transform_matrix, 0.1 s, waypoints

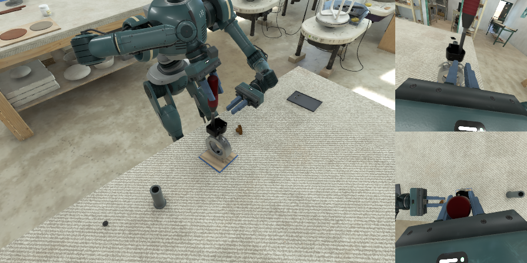R 504 -198 345, 49 10 -87, 20 -98 0, 35. L 488 -100 208, 0 -98 -20, -100 0 0, 16. Base. Camera 973 -618 836, -56 40 -73, 63 78 -5
right matrix: 0.848 0.205 0.488 0.504 0.178 -0.979 0.101 -0.198 0.499 0.001 -0.867 0.345; gripper: 0.035
left matrix: -0.001 -1.000 -0.001 0.488 -0.205 0.001 -0.979 -0.100 0.979 -0.001 -0.205 0.208; gripper: 0.016
base: 0.000 0.000 0.000

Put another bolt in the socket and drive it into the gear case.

right matrix: 0.847 0.204 0.491 0.504 0.177 -0.979 0.101 -0.198 0.501 0.002 -0.865 0.339; gripper: 0.000
left matrix: 0.000 -1.000 -0.002 0.489 -0.191 0.002 -0.982 -0.100 0.982 0.000 -0.191 0.209
